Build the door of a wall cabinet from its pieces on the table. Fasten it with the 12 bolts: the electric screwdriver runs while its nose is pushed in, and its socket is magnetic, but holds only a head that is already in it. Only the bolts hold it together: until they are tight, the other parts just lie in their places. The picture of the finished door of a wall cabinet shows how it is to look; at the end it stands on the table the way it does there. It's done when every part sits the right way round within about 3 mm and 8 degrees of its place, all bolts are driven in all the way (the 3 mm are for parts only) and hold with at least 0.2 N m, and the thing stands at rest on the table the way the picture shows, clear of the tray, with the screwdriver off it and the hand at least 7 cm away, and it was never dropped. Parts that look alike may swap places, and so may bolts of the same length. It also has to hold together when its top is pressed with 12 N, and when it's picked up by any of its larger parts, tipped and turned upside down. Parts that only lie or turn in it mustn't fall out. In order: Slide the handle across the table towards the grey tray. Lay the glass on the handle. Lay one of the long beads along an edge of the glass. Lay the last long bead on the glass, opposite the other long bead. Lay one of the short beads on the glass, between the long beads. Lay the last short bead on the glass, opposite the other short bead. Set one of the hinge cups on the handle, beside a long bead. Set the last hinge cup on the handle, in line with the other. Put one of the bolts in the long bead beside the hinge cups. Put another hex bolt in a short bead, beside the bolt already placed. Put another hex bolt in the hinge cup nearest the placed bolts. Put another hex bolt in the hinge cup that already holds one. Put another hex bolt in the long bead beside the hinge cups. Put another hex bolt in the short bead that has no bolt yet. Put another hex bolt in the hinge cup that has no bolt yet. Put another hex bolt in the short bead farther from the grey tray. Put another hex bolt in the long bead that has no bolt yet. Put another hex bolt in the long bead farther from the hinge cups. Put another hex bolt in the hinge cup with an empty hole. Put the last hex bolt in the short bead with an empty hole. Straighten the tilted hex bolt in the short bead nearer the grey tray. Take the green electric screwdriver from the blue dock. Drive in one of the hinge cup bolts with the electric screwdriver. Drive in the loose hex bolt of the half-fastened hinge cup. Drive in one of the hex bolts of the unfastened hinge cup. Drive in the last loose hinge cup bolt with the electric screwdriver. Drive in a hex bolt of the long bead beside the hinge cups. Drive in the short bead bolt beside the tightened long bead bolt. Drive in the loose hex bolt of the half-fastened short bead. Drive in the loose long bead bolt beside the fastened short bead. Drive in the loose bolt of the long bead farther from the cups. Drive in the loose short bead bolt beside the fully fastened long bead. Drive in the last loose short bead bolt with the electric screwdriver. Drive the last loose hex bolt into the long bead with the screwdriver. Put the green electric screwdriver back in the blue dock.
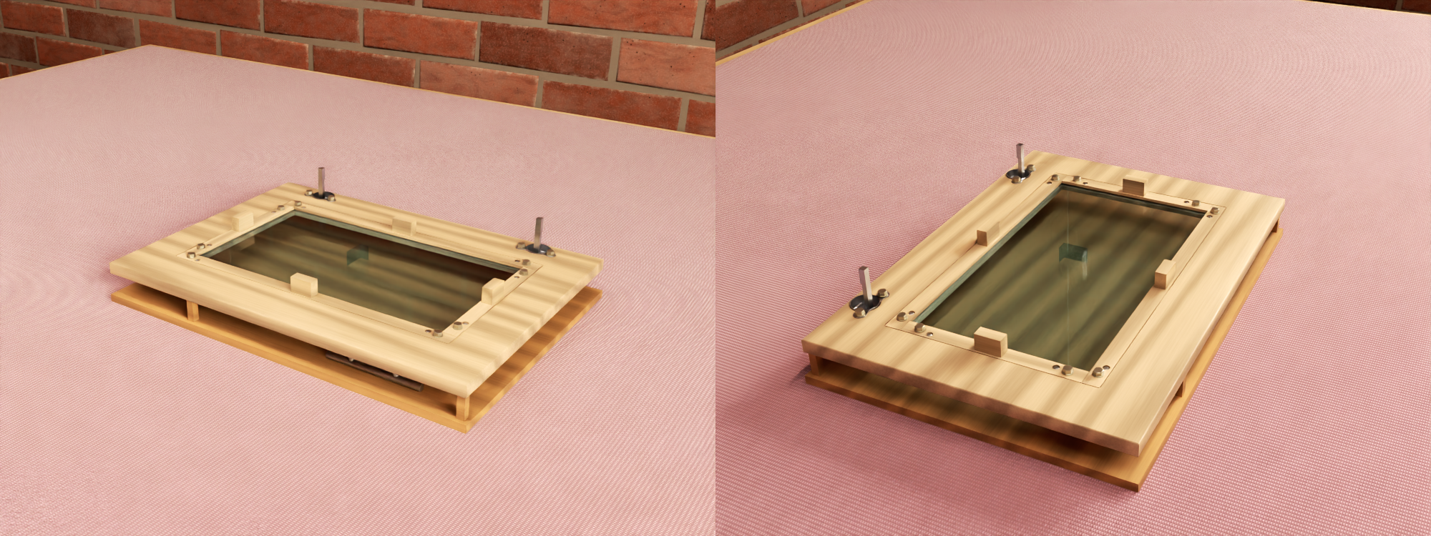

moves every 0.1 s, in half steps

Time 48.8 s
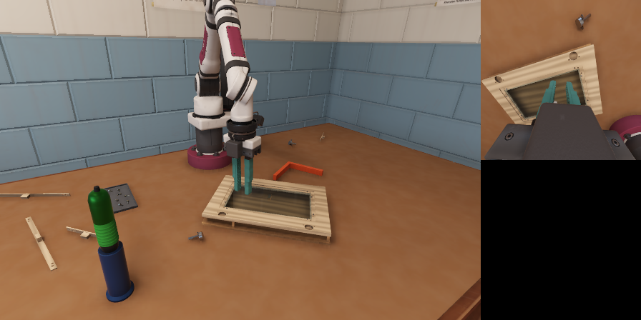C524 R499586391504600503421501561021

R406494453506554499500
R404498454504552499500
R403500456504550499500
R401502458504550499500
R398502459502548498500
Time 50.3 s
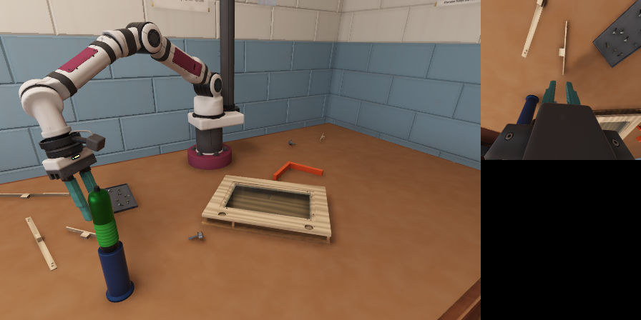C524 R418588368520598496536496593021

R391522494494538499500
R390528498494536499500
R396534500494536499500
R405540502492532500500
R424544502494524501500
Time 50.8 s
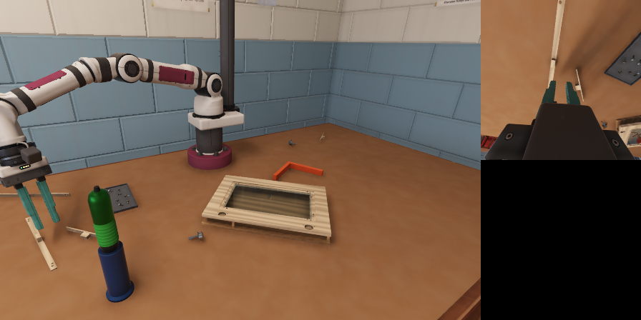C524 R391596368520597485564498577021

R455546500496514501500
R480542498
R492530498498502502500
R498518498
hold
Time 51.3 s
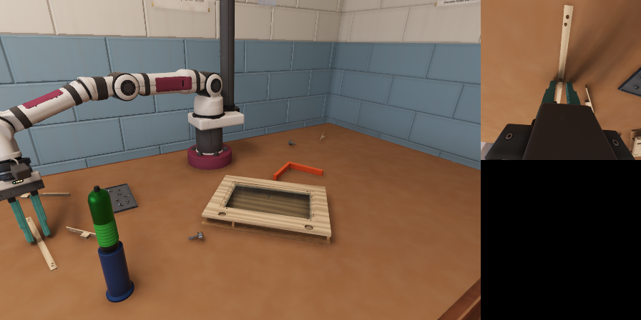C524 R385604368519597482569500573021

hold
hold
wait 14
R498500502
R496500501500500502480
hold
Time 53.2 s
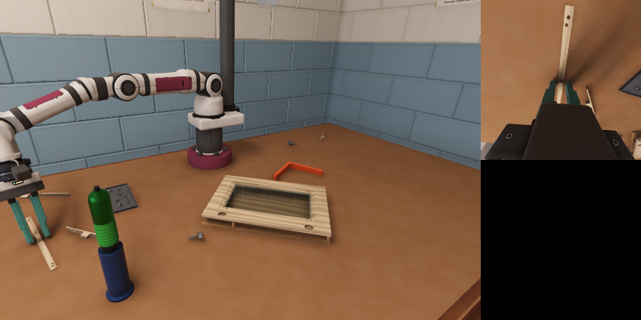C524 R385605368518597482569501572021

hold
hold
hold
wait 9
R500496500
R500480500
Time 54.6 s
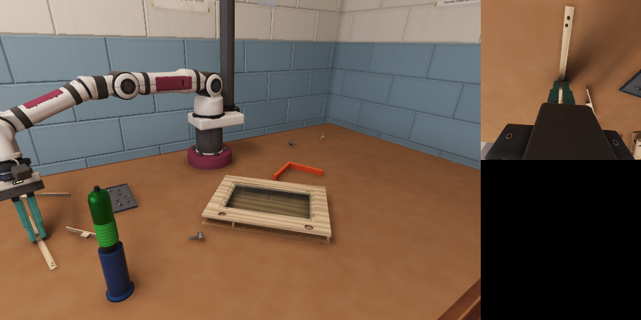C524 R385605368518597482569501573007

R506464499500500498500
R533456499503498497500
R562458495507496495500
R587464495508492493500
R604470494508490492500
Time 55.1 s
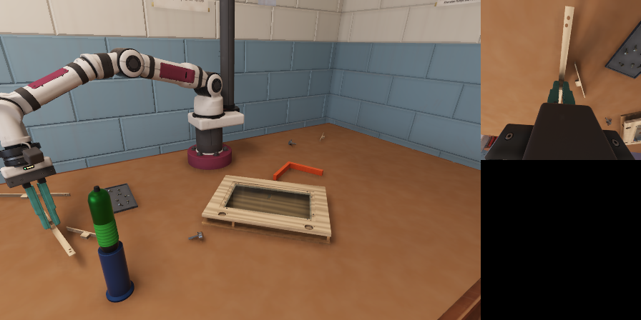C524 R396595367521597485567497574007

R610476495508490492500
R609482499508490493500
R608486501507490495500
R610486502507490495500
R607488505505488495500
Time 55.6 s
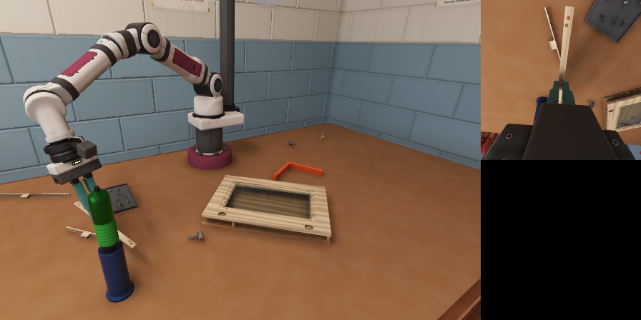C524 R424590366525597493560490580007

R607490507505488497500
R608492509505488497500
R610492514503488497500
R609494518502488498500
R610496520502486498500
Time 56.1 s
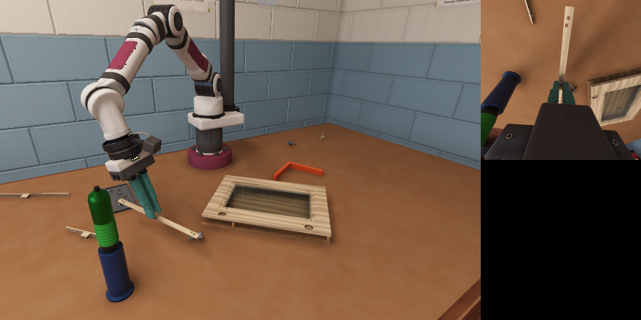C524 R456588369526596499549488586007

R612496522500486498500
R609496526500486498500
R606496529500486500500
R604496531498486500500
R605498533498486500500
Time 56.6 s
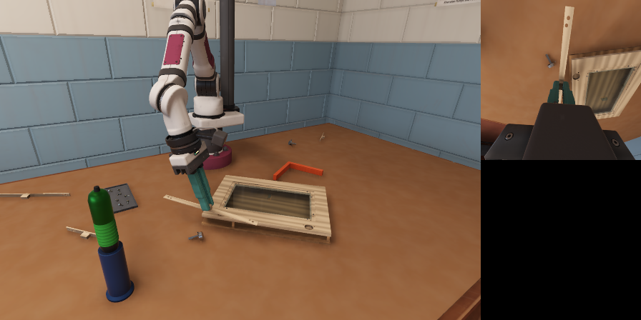C524 R484587376525597501538489592007

R603500535498484498500
R604502537498484498500
R603504537498484500500
R599512536498486500500
R587520533497488497500
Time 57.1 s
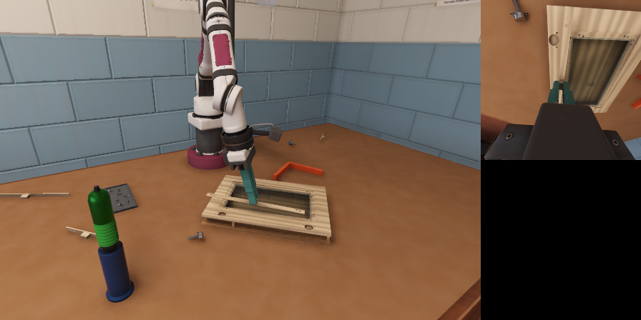C524 R510588385524597502525491596007

R558528523498492498500
R528532510500496498500
R509530504
R502520500
R500510500
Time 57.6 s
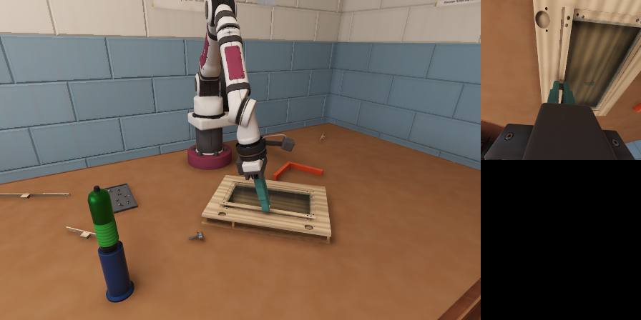C524 R516595387526597503522491597007

hold
hold
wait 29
R500504500
R498508500498500500500
R498508500
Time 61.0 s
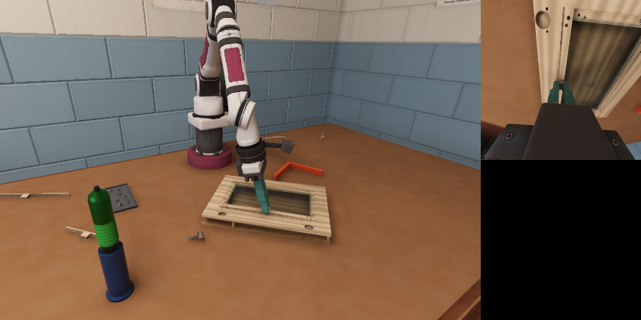C524 R516596387526597502522492597007

R500506500
R502504500
R502504498
R502504498500500498500
R500506498
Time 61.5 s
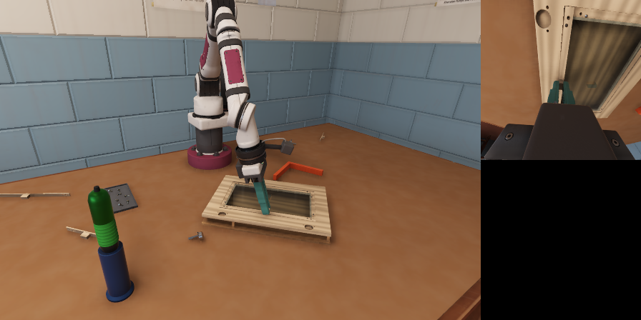C524 R516597387526596502522492597007

hold
hold
R498504500496500499500
R498504500492500500500
R498504500491500502500
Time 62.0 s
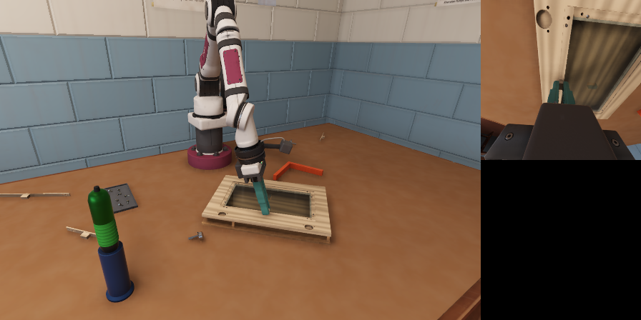C524 R516597387527596498522496598007

R500504500491500502500
R502504500493500503500
R502504500495500503500
hold
hold
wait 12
